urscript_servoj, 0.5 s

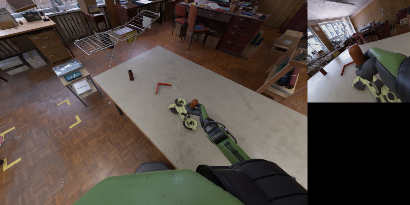R joints -27 43 124 -22 107, 453 -245 920, 60 65 -47, 77 -63 10, 1, tips 15 45 122, 23 62 123, 6 60 123, -10 45 58. Torso joints 710. Base. Head -5 54. Camera 123 -7 1456, 59 -5 -81, -9 -100 0
servoj([-0.4729, 0.7487, 2.1557, -0.3862, 1.8718])
rq_move(252)
set_thumb([0.015, 0.045, 0.122])
set_index([0.023, 0.062, 0.123])
set_middle([0.006, 0.060, 0.123])
set_ring([-0.010, 0.045, 0.058])
set_torso([0.710])
set_base([0.000, 0.000, 0.0000])
set_head([-0.0862, 0.9407])

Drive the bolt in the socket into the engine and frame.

servoj([-0.4724, 0.7305, 2.1456, -0.3845, 1.8539])
rq_move(255)
set_thumb([0.014, 0.063, 0.114])
set_index([0.022, 0.057, 0.122])
set_middle([0.006, 0.052, 0.119])
set_ring([-0.010, 0.043, 0.058])
set_base([0.000, 0.000, 0.0001])
